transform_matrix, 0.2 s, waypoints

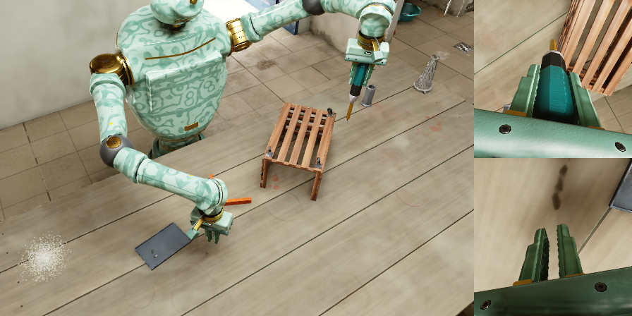R 640 -174 58, 0 0 -100, -78 -63 0, 11. L 578 373 383, 0 0 -100, -71 -71 0, 29. Base. Camera 1197 -444 1038, -59 37 -72, 53 85 1
right matrix: 0.629 -0.777 0.004 0.640 -0.777 -0.629 -0.001 -0.174 0.004 -0.002 -1.000 0.058; gripper: 0.011
left matrix: 0.705 -0.709 -0.005 0.578 -0.709 -0.705 0.002 0.373 -0.005 0.002 -1.000 0.383; gripper: 0.029
base: 0.000 0.000 0.000

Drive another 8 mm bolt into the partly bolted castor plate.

right matrix: 0.629 -0.778 0.004 0.640 -0.778 -0.629 -0.001 -0.175 0.003 -0.003 -1.000 0.058
left matrix: 0.705 -0.709 -0.005 0.578 -0.709 -0.705 0.003 0.372 -0.006 0.001 -1.000 0.384; gripper: 0.000
base: -0.001 0.000 -0.049
